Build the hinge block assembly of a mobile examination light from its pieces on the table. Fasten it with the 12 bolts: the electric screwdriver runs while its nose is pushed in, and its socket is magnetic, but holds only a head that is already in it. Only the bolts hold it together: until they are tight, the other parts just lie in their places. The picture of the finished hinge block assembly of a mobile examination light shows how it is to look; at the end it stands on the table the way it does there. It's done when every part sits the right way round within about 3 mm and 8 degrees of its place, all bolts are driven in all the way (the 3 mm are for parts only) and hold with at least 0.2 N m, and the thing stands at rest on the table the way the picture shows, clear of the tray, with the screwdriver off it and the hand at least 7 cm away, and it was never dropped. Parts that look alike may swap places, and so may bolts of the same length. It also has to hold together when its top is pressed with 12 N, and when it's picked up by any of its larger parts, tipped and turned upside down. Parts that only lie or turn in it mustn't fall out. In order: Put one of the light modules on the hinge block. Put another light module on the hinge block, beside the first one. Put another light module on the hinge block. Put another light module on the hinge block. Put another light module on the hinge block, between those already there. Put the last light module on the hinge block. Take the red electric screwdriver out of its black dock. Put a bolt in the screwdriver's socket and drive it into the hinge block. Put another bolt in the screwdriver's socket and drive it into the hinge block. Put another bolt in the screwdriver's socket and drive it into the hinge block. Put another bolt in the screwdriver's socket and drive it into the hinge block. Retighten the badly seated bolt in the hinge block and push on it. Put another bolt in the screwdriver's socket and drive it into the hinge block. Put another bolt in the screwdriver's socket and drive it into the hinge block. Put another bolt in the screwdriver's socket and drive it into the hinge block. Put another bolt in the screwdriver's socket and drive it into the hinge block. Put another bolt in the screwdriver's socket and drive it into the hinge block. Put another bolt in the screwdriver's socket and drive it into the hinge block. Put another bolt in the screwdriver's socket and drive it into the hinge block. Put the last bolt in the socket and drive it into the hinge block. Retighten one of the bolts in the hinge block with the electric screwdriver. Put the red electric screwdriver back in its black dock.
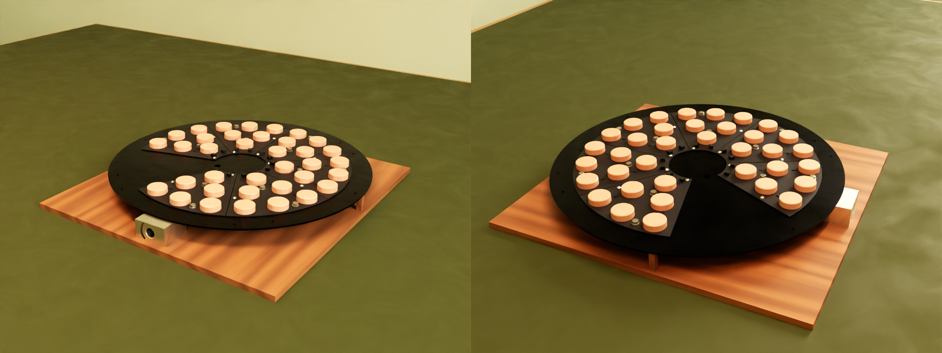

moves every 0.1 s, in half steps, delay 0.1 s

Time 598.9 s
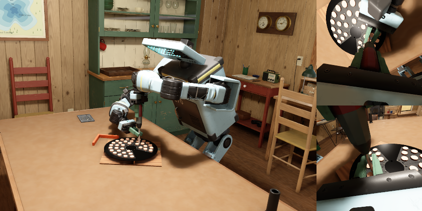C517 R482666627568523430430491429016e454647742 L478641633504598483555512583032e517585577

R499500498502534496500
R499500498500534494500
R497502500502534493500e502488533
R496500498502532493500
R496500498500530494500
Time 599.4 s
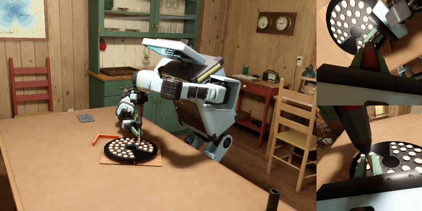C517 R481666626543522413411496455016e456645751 L478641633504598483555512583032e517585577

R499500498500520497500
hold
hold
R500500500
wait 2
R500500500500500500484
